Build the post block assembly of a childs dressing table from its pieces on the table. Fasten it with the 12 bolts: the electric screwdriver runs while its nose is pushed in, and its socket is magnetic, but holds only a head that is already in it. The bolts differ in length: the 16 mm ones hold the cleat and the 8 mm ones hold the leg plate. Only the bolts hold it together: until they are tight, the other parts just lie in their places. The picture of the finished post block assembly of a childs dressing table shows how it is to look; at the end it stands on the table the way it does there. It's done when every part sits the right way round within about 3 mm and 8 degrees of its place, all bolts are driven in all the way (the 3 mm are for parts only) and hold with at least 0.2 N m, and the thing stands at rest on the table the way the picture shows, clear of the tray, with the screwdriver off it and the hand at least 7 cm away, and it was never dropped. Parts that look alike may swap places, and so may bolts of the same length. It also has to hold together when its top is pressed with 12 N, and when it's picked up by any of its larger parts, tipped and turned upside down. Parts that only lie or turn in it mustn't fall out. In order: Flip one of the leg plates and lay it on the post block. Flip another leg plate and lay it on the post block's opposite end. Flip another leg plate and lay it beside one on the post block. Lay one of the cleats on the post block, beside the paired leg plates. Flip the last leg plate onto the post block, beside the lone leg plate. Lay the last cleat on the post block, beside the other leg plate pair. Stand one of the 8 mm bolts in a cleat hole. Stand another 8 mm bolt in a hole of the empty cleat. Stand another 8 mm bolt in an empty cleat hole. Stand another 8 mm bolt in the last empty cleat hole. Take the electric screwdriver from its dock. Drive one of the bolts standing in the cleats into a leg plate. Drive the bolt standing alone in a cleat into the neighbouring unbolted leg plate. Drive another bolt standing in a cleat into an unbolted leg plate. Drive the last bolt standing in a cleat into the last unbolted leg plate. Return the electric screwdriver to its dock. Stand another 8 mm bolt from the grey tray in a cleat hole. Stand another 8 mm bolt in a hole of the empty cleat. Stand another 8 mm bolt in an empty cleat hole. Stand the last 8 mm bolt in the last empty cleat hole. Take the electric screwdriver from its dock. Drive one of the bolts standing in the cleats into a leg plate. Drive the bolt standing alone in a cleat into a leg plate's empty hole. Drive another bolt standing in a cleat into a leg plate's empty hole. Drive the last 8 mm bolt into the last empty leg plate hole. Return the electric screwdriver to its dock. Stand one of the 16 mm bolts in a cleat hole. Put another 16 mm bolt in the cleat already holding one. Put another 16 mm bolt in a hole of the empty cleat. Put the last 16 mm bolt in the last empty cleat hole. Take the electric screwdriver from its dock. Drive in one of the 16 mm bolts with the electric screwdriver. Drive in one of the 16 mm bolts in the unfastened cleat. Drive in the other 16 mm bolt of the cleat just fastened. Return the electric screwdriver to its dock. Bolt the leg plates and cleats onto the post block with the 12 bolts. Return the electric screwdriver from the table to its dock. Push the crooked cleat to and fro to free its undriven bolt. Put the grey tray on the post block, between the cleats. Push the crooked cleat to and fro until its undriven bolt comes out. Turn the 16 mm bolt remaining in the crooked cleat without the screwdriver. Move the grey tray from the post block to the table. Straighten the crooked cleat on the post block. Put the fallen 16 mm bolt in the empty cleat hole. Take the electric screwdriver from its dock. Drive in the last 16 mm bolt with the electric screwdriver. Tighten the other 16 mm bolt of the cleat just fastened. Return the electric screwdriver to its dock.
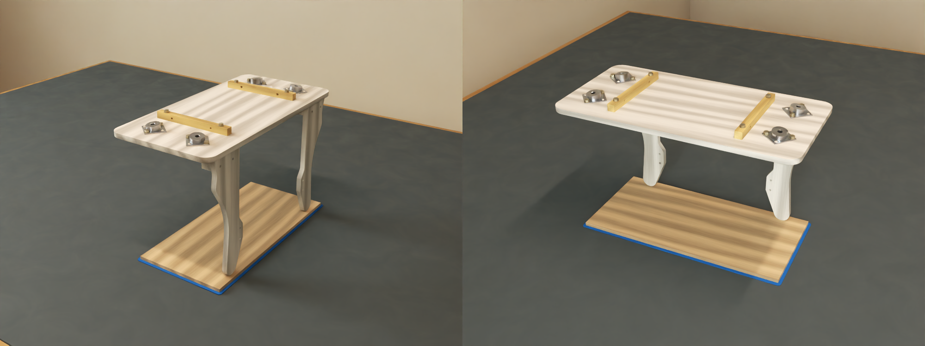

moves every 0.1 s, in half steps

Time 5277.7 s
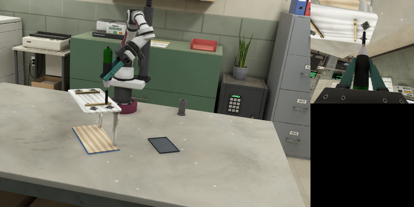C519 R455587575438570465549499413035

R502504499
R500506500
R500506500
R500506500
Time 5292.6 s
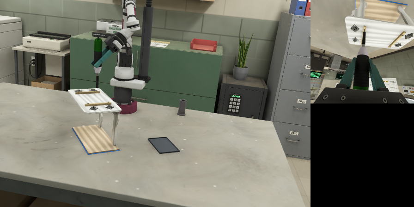C519 R438586622438570465549500413035

R500504500
R500506500
R500506500
R500506500
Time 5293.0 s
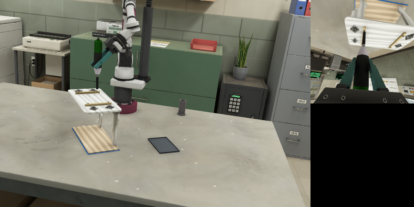C519 R438587622438570465549500413035

R500504500
R501504502
R501504502
R500504500
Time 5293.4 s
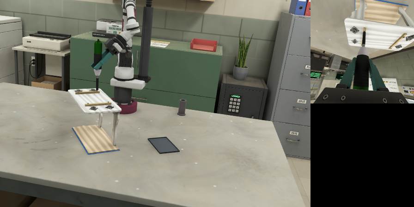C519 R438589622438570465549500413035

R500504500
R502504499
R502504499
R500506500
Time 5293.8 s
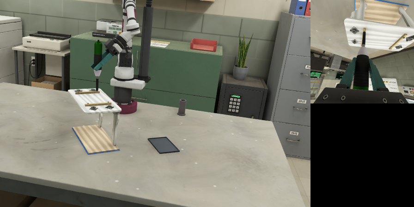C519 R438589622438570465549500413035

hold
R500504500
R500504500
hold
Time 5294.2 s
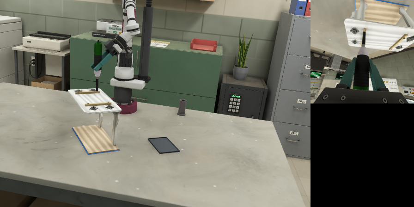C519 R438590622438570465549500413035

hold
hold
hold
R502504499
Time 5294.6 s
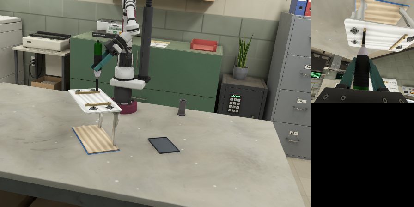C519 R438590622438570465549500413035

hold
hold
hold
R500504500
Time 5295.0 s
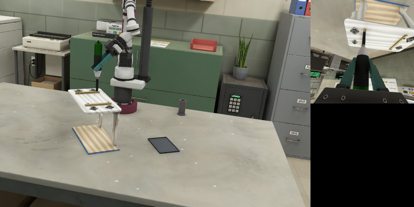C519 R438590622438570465549500413035

hold
hold
hold
hold
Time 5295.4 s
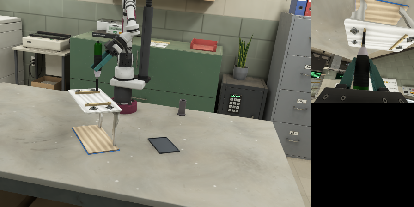C519 R438590622438570465549500413035

hold
R500504500
hold
hold
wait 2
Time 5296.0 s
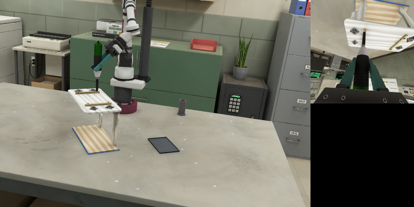C519 R438590622438570465549500413035

R500504500
hold
hold
hold
R500506500
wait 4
R500506500
hold
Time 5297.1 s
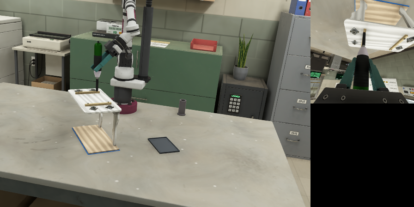C519 R438591622438570465549500413035

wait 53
R500504500
R500502500
R500500500
R500498500
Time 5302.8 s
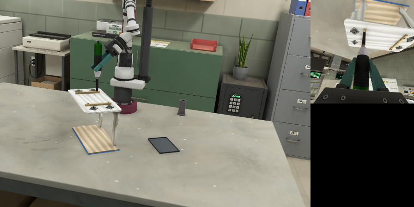C519 R438590622438570465549500413035

R501492502
R501484502
R504478499
R509472496
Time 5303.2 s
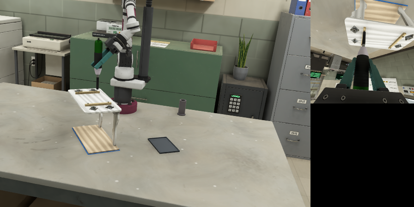C519 R438587622438570465549500413035

R524474492499500498500
R544480485500498497500
R566490478499496496500
R583502474500496493500
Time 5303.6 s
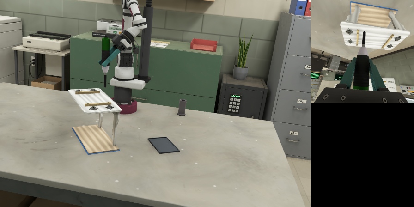C519 R449584619440572464550498413035

R597508476500496493500
R603510478500496493500
R607510483500496493500
R609508489500496493500
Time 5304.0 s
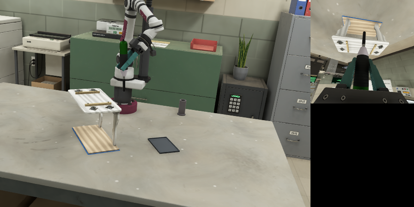C519 R470586615444574463551496414035

R611508495500496493500
R610512501500496493500
R609514506498496494500
R610512513497496492500
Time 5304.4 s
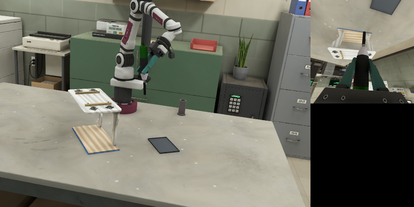C519 R493588616447576461553493415035

R608510522498496491500
R607512527500496493500
R603514531500496493500
R601514535500496493500
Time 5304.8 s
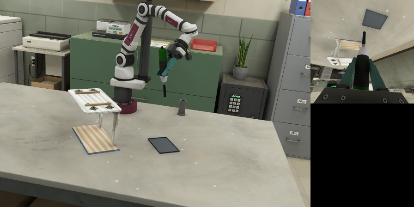C519 R515591622452578459555490417035

R595514541500496493500
R594514550501496494500
R591516559501498494500
R586518566501498494500
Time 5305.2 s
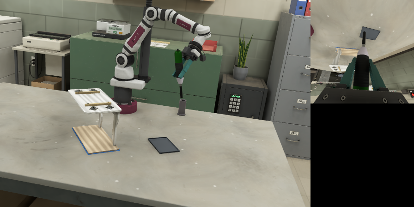C519 R534594633455579458556488418035

R579522573502496496500
R573522578502496496500
R565522584503498498500
R556524588504498499500
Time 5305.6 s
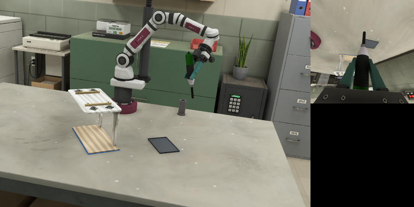C519 R547598648458580458557488419035

R546526593503498500500
R536524595502498503500
R524522599502498506500
R513522602503498508500
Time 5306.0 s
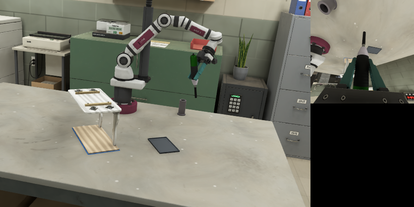C519 R555603670456579458559490420035

R503524605502498509500
R493524605501498512500
R482522600500498513500
R473520595500498513500
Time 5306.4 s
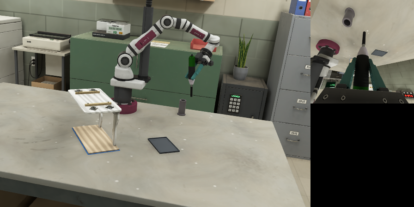C519 R553608691451575456562494422035

R469522583500498513500
R472528566498500511500
R481534544497500510500
R489540523
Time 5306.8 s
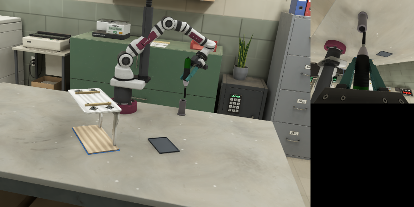C519 R548614703446571454563497422035

R494546509
R498550504
R502550503
R501548502
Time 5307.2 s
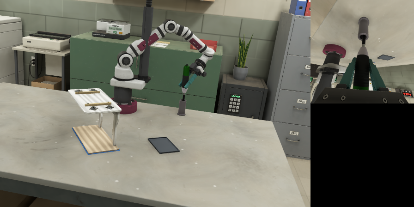C519 R548626704446570454563498422035

R500546500
R500542500
R501536502
R500528503
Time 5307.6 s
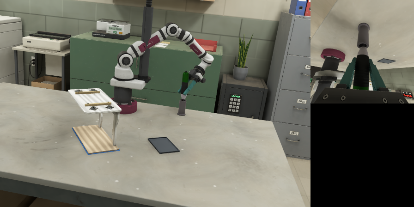C519 R548635704446570454563498422035

R498520501
R500514500
R500510500
R500506500
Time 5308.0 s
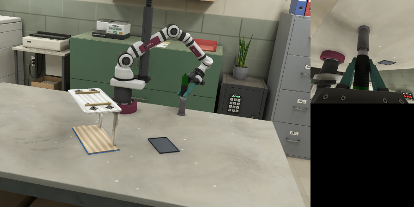C519 R548638704446571454563498422035

hold
hold
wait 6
R500500500498500501521
hold
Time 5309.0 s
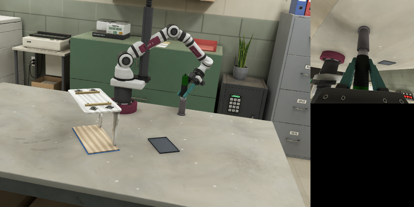C519 R548638704446570454563498422035

hold
hold
hold
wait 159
R503500500
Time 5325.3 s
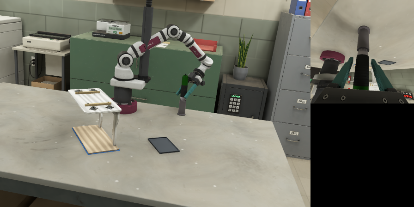C519 R548638704446570454563498422056

R509500506
R517498512
R529494523
R543492531
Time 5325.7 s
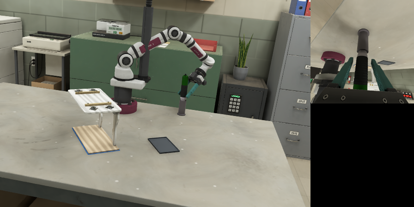C519 R551637707446570454563498422056

R549488536
R550486537
R546482535
R537482530
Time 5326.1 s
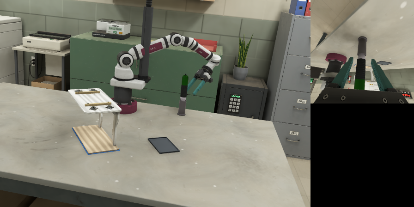C519 R561634715446570454563498422056

R524486522
R512492513
R505498506
hold
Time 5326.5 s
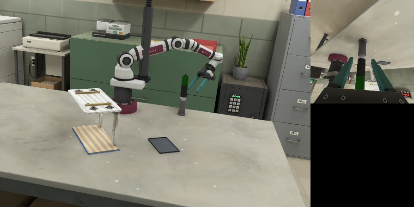C519 R565632718446570454563498422056

hold
hold
hold
hold
